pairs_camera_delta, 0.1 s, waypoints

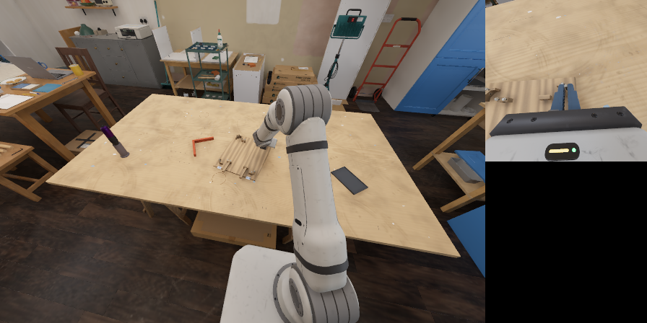R 144 -108 934, 26 -1 96, 92 30 -25, 6. Base. Head 10 48. Camera 675, 0 -67 -74

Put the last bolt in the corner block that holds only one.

position x=+0 y=+3 z=+2 rotation rx=-0.3 ry=+0.7 rz=+0.4 grip=-6 | base forward=+1 left=+0 turn_left=+0.0 | head pan=-0.3 tilt=+0.0
